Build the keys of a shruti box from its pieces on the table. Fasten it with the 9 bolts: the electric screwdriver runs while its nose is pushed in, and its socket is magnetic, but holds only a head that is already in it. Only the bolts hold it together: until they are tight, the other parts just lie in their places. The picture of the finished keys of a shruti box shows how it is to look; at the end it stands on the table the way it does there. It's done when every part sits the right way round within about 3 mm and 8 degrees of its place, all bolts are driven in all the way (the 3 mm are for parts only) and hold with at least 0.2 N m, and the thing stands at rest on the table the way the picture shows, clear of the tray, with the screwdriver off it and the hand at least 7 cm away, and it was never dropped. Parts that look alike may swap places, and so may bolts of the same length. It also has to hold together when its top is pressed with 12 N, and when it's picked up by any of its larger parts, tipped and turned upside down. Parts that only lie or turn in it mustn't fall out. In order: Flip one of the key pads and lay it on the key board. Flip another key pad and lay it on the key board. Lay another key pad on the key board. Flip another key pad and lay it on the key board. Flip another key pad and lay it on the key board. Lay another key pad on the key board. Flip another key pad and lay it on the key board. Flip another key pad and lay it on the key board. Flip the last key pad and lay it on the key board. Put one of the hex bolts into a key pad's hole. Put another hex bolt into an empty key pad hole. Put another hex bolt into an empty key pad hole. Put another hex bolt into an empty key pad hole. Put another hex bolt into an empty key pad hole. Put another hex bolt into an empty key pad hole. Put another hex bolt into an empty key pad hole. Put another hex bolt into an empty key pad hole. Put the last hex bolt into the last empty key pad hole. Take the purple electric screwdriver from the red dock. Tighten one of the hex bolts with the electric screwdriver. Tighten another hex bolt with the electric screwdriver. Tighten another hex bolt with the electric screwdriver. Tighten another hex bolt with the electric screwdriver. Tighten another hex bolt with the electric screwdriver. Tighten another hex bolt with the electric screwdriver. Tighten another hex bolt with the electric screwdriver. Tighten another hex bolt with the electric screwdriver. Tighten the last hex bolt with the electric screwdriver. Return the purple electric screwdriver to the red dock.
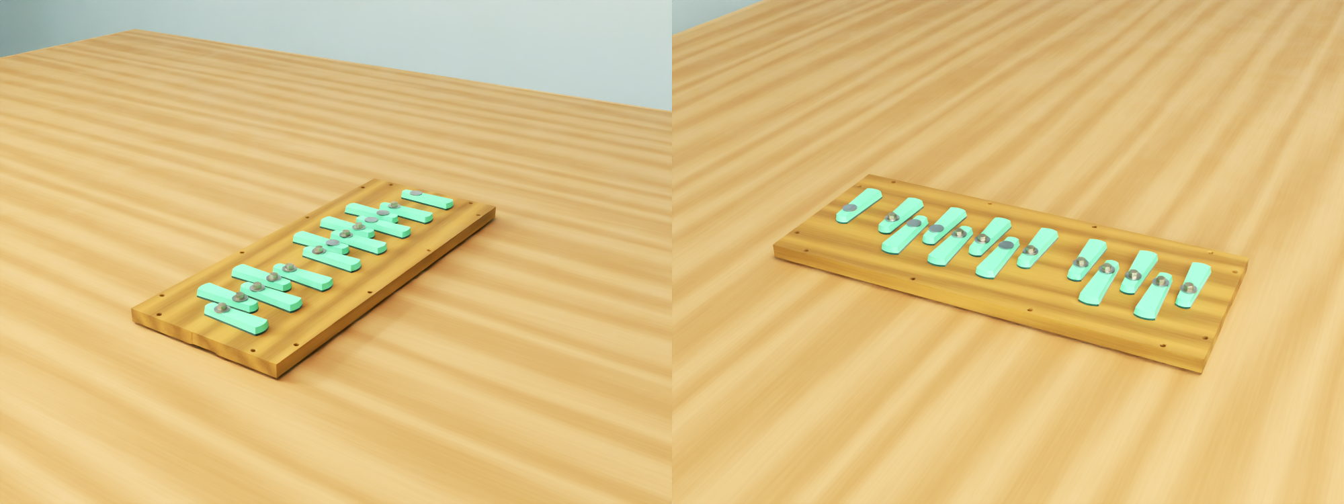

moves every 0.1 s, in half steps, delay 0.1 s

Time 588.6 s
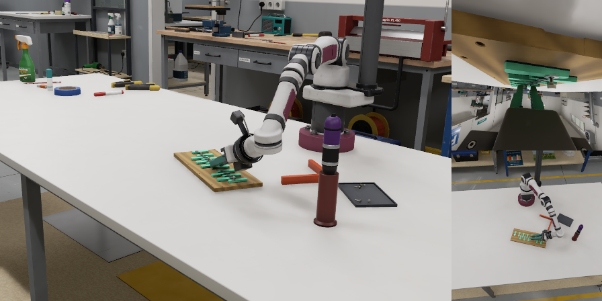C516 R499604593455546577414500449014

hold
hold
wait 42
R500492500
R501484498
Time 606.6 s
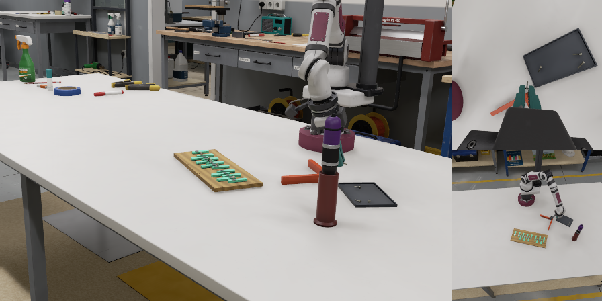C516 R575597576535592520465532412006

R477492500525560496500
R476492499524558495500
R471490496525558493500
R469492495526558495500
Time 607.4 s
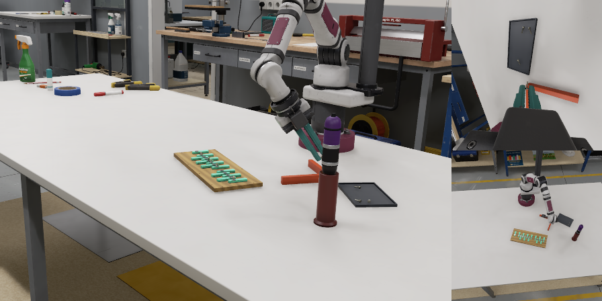C516 R563592574558580511420559494006

R464494491527554487500
R460496490527554487500
R456498489527552487500
R453498490526552485500
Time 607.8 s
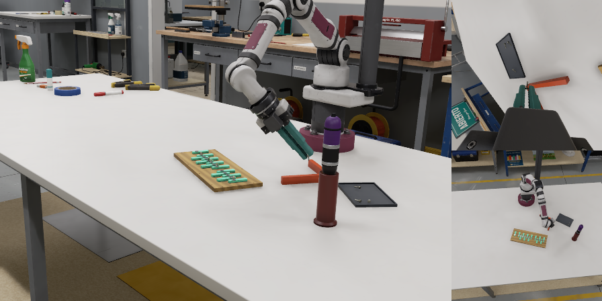C516 R554591572568574501432562539006

R453498490526552485500
R452502491528550483500
R450506493527548480500
R449506492527546480500
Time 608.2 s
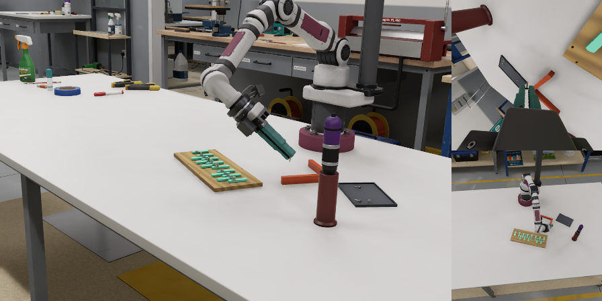C516 R543591570575566488462556573006

R447506491527546477500
R446506492525546476500
R445504497523546475500
R444506501525544473500
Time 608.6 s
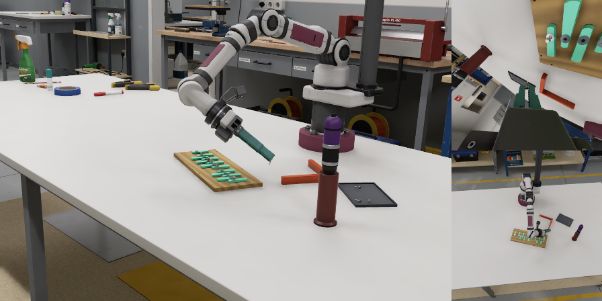C516 R533592568578557476495544590006

R445508504526542472500
R444510505523542472500
R442510507521540471500
R447514508519536472500
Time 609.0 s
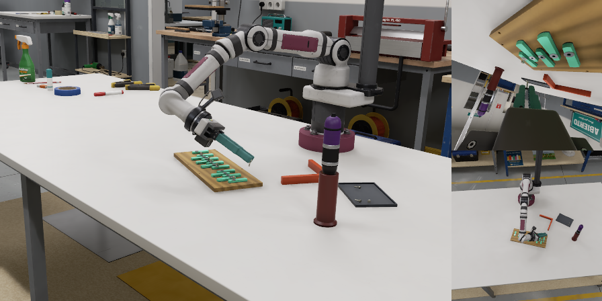C516 R519594569579545458537520591006

R454522508513534475500
R468526506507526480500
R482524504504514488500
R492516501502506497500
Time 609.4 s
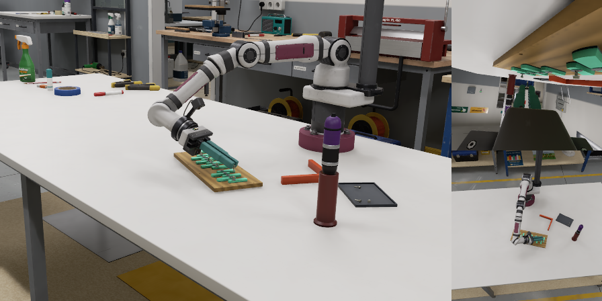C516 R510598570576536446557503582006

R496508499501504498500
R497504498
R498504499500502500500
R500504500
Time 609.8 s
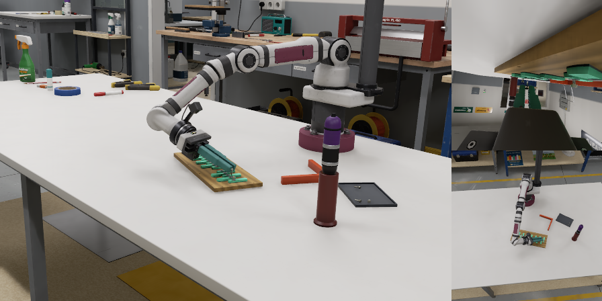C516 R509600570575536445559501581006

hold
R500502500
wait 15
R499500502
R496502502
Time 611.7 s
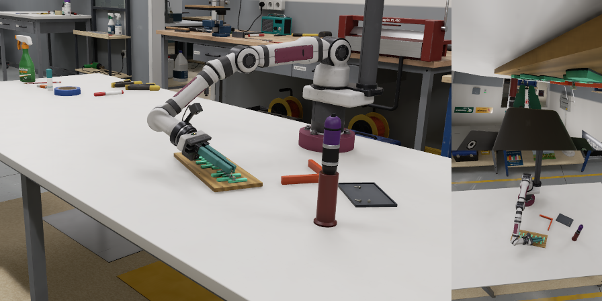C516 R509601570575536444560501580006

R496502502
hold
R497500500
R498502499
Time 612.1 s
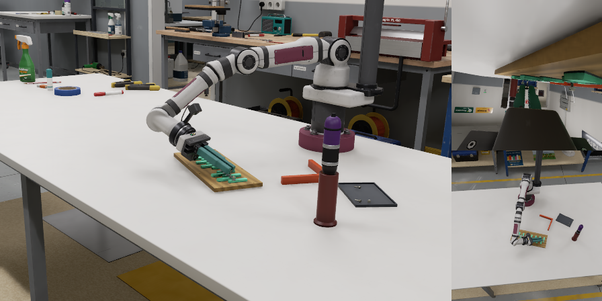C516 R509601571575536444559501580006

R501504498
R501504498
hold
R500502500
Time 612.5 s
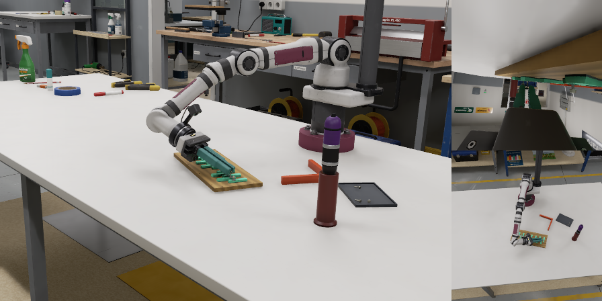C516 R509602570575536444559501580006

R500502500
R500504500
R498506499
R498506499
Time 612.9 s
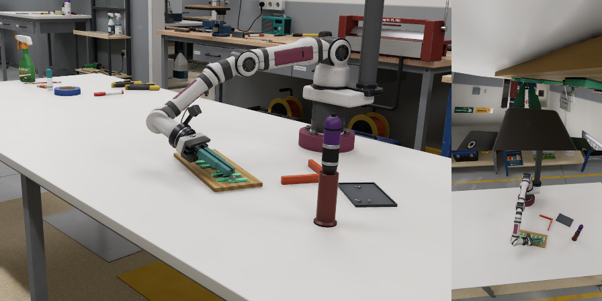C516 R509602570575536444559501580006

R499506502500500500508
hold
hold
hold
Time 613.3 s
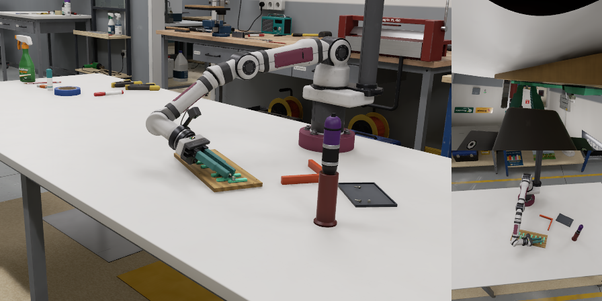C516 R508603571575536444559501580014

hold
hold
hold
hold
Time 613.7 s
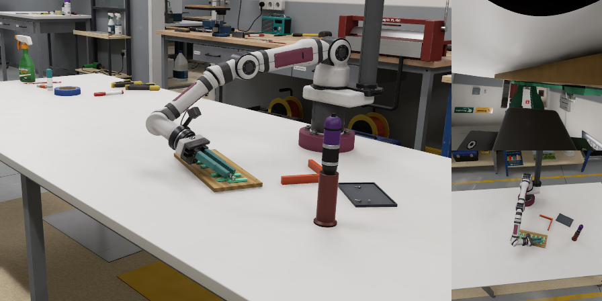C516 R508603571575536444559501580014

hold
hold
hold
hold
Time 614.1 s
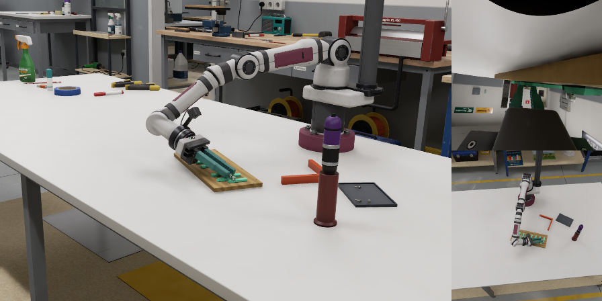C516 R508603571575536444559501580014

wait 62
R500496500
R500486500
R505478496502502501500
R518472493505502506500
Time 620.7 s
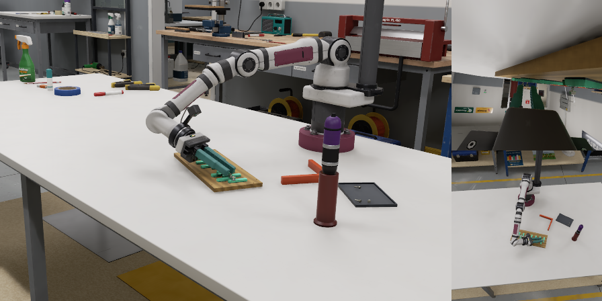C516 R509601570575536444560501580014

R533470489510502513497
R552474484516502519500
R566478482520502523500
R572482481523502527500
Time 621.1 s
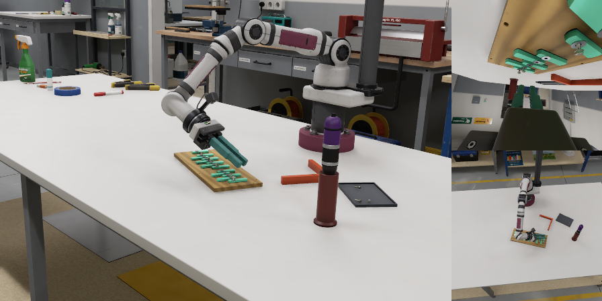C516 R517596568568549446562501579011

R573484479524502528500
R573488482527504527500
R571492485527504527500
R568496489525504526500
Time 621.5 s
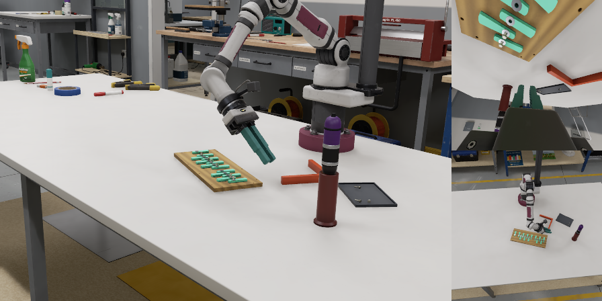C516 R533593564553571454565501576011

R570498493525504526500
R574498495525502526500
R574498495525502526500
R572502497525504523500
